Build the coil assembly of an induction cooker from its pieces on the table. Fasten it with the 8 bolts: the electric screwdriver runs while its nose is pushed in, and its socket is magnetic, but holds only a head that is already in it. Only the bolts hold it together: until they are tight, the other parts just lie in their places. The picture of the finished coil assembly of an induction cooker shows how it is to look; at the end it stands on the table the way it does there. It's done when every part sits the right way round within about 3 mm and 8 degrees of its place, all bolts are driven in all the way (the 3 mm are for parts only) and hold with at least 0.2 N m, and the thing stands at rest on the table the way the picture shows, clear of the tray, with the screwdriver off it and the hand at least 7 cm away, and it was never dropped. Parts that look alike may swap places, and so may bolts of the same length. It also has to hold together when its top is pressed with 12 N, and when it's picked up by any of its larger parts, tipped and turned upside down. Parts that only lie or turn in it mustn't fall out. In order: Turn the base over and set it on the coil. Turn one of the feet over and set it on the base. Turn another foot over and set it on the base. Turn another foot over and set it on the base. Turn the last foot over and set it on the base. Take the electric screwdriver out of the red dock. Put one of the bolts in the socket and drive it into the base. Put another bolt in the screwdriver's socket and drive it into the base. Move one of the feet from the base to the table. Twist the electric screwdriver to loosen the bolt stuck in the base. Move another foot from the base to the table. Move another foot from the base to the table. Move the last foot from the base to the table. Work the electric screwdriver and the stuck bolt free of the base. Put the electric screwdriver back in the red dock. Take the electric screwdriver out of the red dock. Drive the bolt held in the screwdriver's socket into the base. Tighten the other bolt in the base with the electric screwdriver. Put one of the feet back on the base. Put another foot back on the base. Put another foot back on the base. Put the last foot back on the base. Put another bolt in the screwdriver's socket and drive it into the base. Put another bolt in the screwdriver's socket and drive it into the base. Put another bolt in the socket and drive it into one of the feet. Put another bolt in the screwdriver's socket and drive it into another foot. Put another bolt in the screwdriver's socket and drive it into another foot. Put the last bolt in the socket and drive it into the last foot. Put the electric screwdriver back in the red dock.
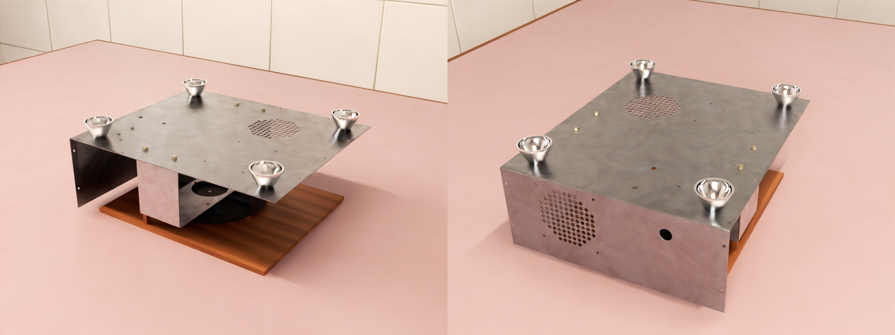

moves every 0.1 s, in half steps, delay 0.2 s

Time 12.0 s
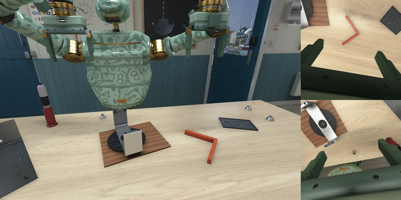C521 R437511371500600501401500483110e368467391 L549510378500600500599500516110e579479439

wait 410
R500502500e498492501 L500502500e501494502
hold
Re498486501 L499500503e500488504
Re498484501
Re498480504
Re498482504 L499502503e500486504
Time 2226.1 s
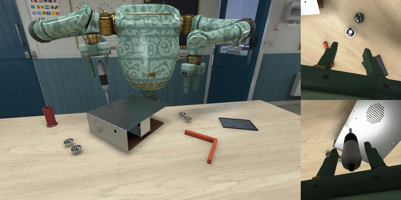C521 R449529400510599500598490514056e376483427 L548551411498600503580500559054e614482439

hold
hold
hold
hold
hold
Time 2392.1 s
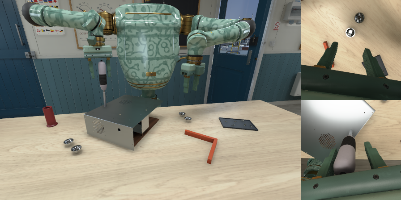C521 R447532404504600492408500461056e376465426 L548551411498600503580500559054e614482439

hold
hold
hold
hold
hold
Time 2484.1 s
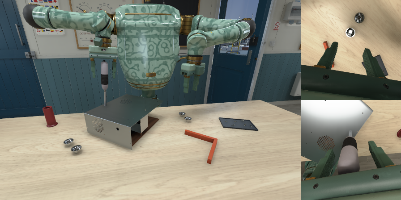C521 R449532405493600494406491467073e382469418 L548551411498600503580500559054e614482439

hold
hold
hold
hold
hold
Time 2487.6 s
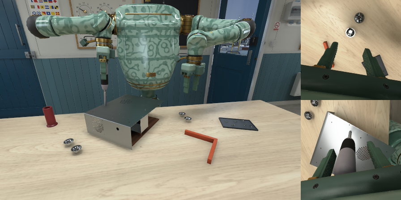C521 R450533405492600495483504598067e383479419 L548551411498600503580500559054e614482439

R501500502
hold
hold
hold
hold
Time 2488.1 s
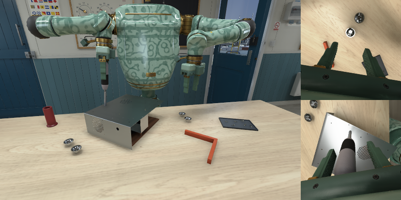C521 R450533405492599495483504598067e383479418 L548551411498600503580500559054e614482439

hold
hold
hold
hold
hold
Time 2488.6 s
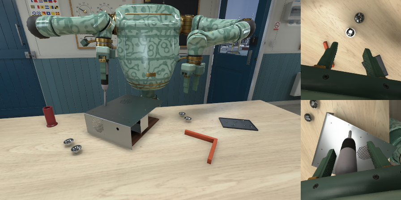C521 R450533405492599495483504598067e383479418 L548551411498600503580500559054e614482439

hold
hold
hold
hold
hold
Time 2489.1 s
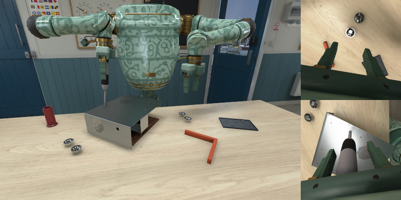C521 R450533405492599495483504598067e383479418 L548551411498600503580500559054e614482439

hold
hold
hold
hold
hold
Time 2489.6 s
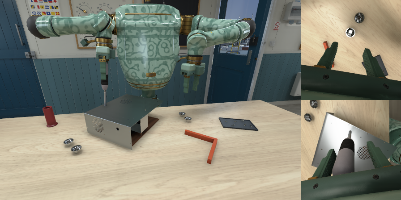C521 R450533405492599495483504598067e383479418 L548551411498600503580500559054e614482439

hold
hold
hold
hold
hold
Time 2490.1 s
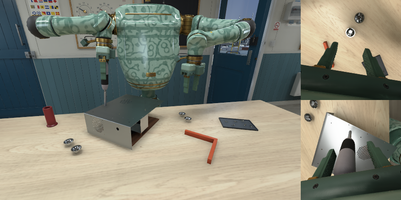C521 R450533405492599495483504598067e383479418 L548551411498600503580500559054e614482439

hold
hold
hold
hold
hold
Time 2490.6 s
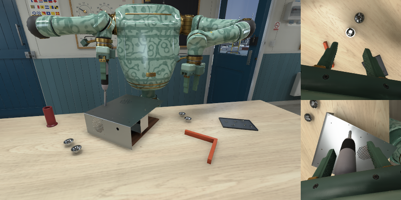C521 R450533405492599495483504598067e383479418 L548551411498600503580500559054e614482439

hold
R499498498
R500498496503500501500
R501498495
R503498493503500501500
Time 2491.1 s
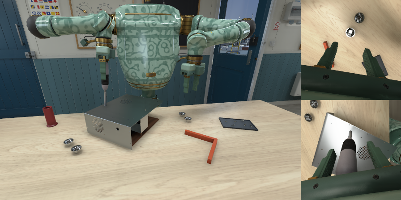C521 R450533405491600495483503598067e383479418 L548551411498600503580500559054e614482439

R502498496503500501500
hold
R500498500500500500460
R500498500500500500460
R501500502500500500460
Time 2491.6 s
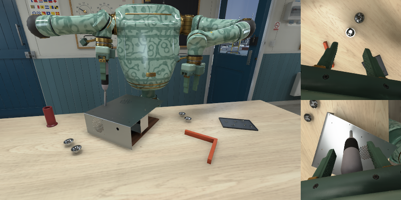C521 R450532404491600497483501599052e384478417 L548551411498600503580500559054e614482439

R500500500500500500490
R501500502500500500490
R501498502500500500490
hold
hold
